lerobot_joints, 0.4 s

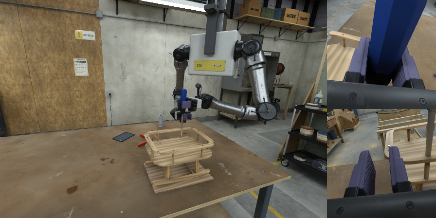R joints -27 12 -21 108 126 -36 55, 290 -38 232, 60 78 17, 80 -61 0, 22. L joints 14 23 -66 119 -54 -45 -108, 407 -33 335, 88 -47 -1, -47 -88 0, 32. Torso joints 540. Base. Camera 1154 319 519, -82 -51 -25, -54 84 3
{"right_j1.pos": -26.7, "right_j2.pos": 12.0, "right_j3.pos": -20.9, "right_j4.pos": 108.1, "right_j5.pos": 125.7, "right_j6.pos": -35.5, "right_j7.pos": 54.6, "right_grip.pos": 23, "left_j1.pos": 13.9, "left_j2.pos": 22.5, "left_j3.pos": -65.8, "left_j4.pos": 118.8, "left_j5.pos": -53.9, "left_j6.pos": -44.7, "left_j7.pos": -108.4, "left_grip.pos": 34, "t1.pos": 539.8, "forward.pos": 0.0, "left.pos": 0.0, "turn_left.pos": 0.0}

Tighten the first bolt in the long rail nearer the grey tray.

{"right_j1.pos": -26.8, "right_j2.pos": 12.0, "right_j3.pos": -21.0, "right_j4.pos": 108.1, "right_j5.pos": 125.7, "right_j6.pos": -35.5, "right_j7.pos": 54.6, "right_grip.pos": 23, "left_j1.pos": 13.8, "left_j2.pos": 22.6, "left_j3.pos": -65.9, "left_j4.pos": 118.6, "left_j5.pos": -54.0, "left_j6.pos": -44.6, "left_j7.pos": -108.3, "left_grip.pos": 21, "t1.pos": 539.5, "forward.pos": 0.0, "left.pos": -0.1, "turn_left.pos": 0.0}
